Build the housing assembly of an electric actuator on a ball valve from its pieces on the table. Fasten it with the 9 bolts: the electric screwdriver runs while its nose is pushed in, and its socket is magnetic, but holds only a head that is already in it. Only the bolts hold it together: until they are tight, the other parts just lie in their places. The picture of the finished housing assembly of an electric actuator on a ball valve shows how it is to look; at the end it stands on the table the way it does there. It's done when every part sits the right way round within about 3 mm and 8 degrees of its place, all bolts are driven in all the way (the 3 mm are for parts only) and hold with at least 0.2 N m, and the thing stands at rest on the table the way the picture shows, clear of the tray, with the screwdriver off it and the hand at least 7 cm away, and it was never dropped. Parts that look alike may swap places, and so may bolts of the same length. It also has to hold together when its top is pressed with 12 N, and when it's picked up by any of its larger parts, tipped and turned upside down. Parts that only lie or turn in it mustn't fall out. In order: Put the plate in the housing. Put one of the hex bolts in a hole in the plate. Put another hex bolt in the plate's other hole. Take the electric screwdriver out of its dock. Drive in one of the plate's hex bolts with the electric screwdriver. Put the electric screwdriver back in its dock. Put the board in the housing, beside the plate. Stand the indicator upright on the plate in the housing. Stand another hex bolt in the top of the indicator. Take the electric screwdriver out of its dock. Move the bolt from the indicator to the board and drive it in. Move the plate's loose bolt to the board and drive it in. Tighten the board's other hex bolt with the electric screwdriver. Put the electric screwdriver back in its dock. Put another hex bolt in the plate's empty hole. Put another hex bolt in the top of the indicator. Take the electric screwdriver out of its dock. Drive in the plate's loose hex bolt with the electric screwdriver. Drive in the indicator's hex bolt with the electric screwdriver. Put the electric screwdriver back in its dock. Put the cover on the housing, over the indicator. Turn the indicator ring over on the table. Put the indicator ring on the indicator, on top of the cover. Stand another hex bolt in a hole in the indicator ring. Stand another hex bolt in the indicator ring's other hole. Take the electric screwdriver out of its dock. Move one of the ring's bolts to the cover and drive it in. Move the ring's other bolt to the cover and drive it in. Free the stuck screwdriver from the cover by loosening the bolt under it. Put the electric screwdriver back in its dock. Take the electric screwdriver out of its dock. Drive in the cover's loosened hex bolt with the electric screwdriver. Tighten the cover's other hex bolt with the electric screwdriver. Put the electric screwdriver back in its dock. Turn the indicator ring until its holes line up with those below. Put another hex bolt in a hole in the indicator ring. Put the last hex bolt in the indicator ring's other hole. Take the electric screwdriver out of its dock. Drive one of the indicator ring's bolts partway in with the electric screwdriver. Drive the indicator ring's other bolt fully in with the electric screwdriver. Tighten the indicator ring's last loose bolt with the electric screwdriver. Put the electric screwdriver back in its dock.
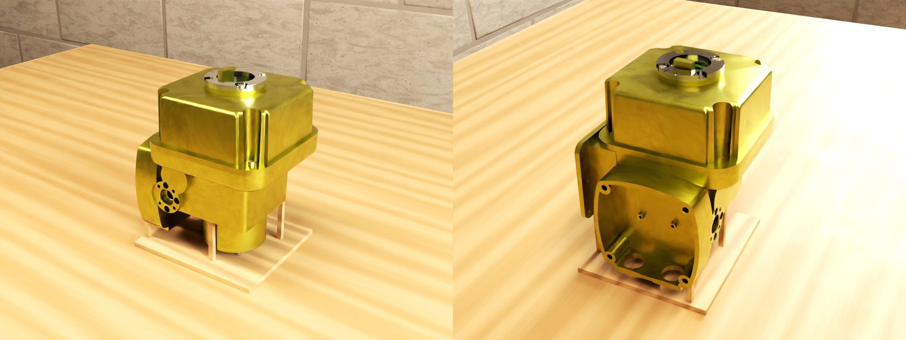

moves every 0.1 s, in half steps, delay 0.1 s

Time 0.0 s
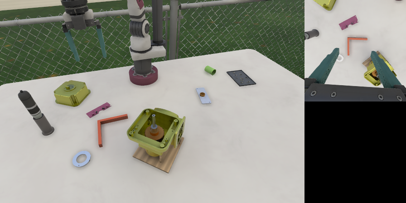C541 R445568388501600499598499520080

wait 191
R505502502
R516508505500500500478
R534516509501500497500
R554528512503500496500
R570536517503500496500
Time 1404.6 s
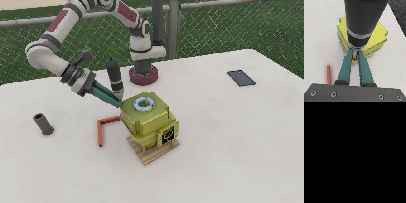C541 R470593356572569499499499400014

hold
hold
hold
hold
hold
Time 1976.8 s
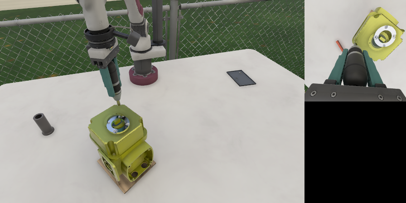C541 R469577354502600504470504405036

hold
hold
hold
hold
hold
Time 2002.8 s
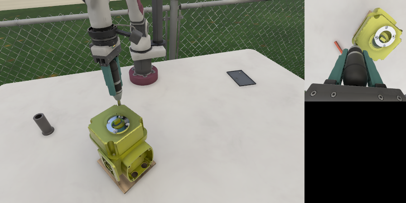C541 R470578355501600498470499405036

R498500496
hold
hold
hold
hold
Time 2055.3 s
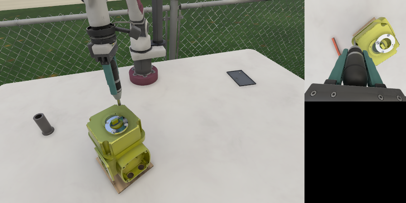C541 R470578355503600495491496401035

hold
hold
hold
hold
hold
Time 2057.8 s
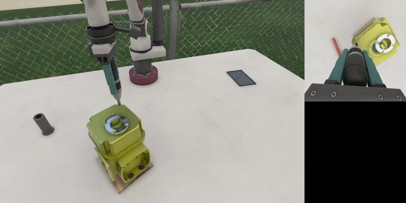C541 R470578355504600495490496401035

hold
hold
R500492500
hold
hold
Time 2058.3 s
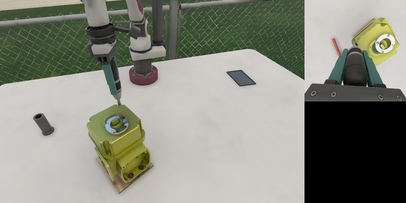C541 R470577355504600496490496401035

R502490499
hold
hold
hold
hold
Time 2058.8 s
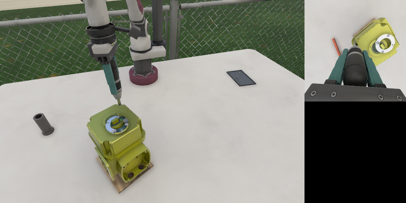C541 R470577355504600496490496401035

hold
hold
hold
hold
hold
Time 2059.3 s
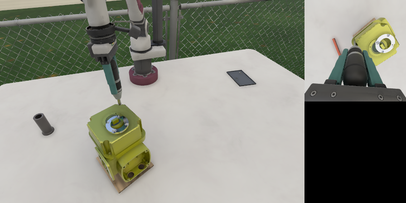C541 R470577356504600496490496401035

hold
hold
hold
hold
hold
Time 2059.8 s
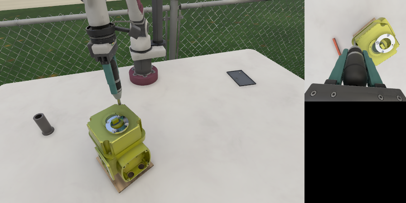C541 R470577356504600496490497401035

hold
R499492498
hold
hold
hold
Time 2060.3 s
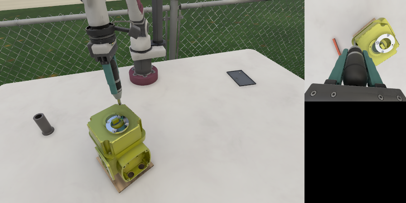C541 R470577356504600496490497401035

hold
hold
hold
hold
hold
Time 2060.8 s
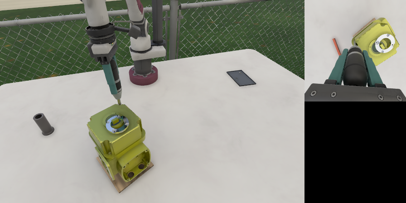C541 R470577356504600496491497401035

hold
hold
hold
hold
hold
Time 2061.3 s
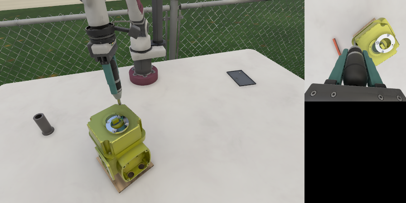C541 R470577356504600496491497401035

hold
hold
hold
hold
hold
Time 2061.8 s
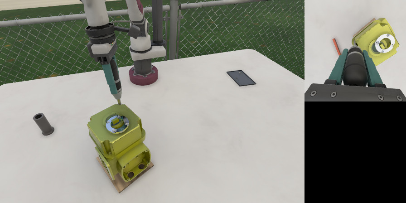C541 R470577356505600496491497401035

hold
hold
hold
hold
hold
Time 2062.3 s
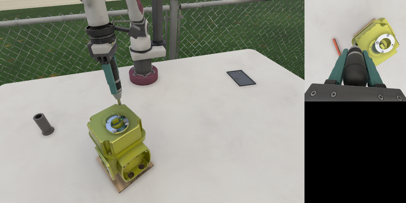C541 R470577356505600496491497401035

hold
hold
hold
hold
hold
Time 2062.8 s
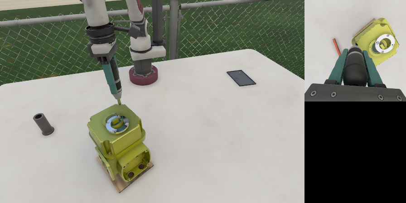C541 R470577356505600496491497401035

hold
hold
hold
hold
hold
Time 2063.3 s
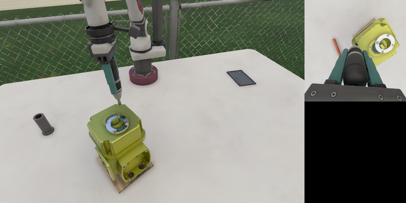C541 R470577356505600496491497400035

hold
hold
hold
hold
hold
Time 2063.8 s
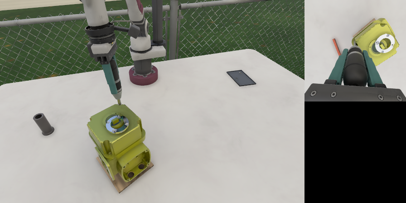C541 R470577356505600496491497401035

hold
hold
hold
hold
hold
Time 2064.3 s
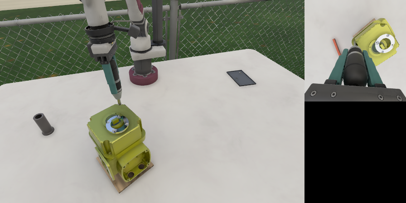C541 R470577356505600496491497401035

hold
hold
hold
hold
hold
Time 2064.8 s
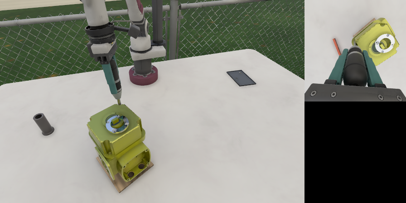C541 R470577356505600496490497401035

hold
hold
hold
hold
R500494496495500498500
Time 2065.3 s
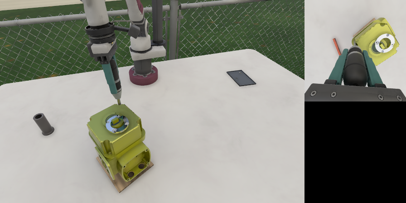C541 R470577356505600497491497400035

hold
R502496495
R502496495494500501500
R504496495491500505500
R504496495493500508500
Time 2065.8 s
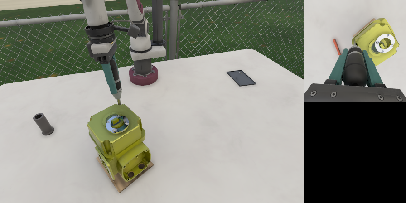C541 R470577356505600496490497401035

R506496494493500513500
hold
R502496495494500510500
hold
hold
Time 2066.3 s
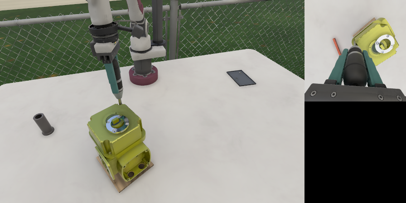C541 R471577356502600496491497401035

hold
hold
hold
hold
hold
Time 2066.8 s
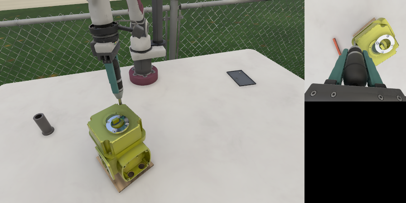C541 R471577356502600496491497401035

hold
hold
hold
hold
hold
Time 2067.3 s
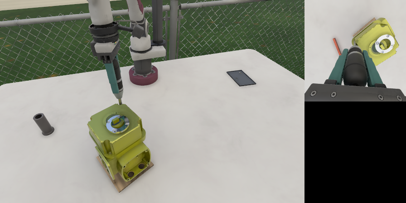C541 R471577356502600497491497401035

hold
hold
hold
hold
hold
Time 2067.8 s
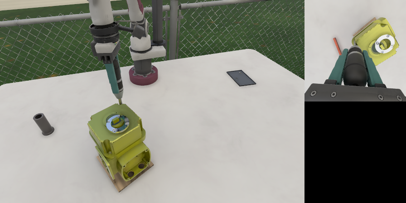C541 R471577356501600497490497401035

hold
hold
hold
hold
hold
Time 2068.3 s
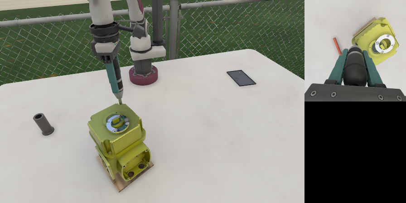C541 R471577356501600497490497401035

hold
hold
hold
hold
hold
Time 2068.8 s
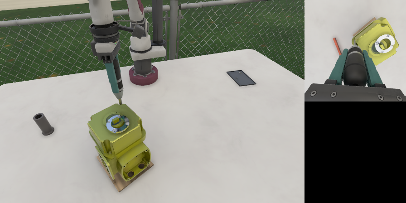C541 R471577356501600497490497401035

hold
hold
hold
hold
hold
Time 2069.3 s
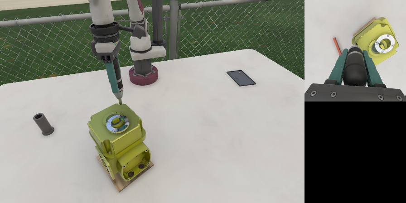C541 R471577356501600497490497400035

hold
hold
hold
hold
hold
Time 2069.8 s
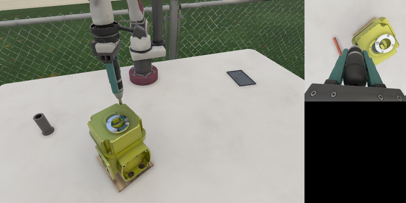C541 R471577356501600497490497401035

hold
hold
hold
hold
hold
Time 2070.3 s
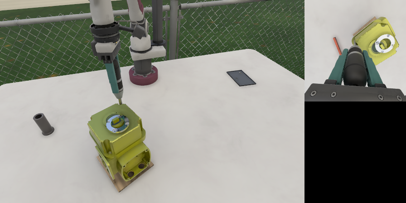C541 R471577356500600497491497400035

hold
hold
hold
hold
hold
